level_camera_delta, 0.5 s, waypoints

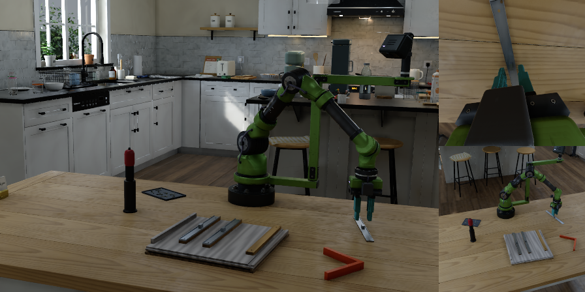R 455 525 1707, -1 100 0, -100 -1 7, 28. Camera 1327, 0 18 98, 100 -2 0

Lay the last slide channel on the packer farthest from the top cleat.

R502521500500499499492
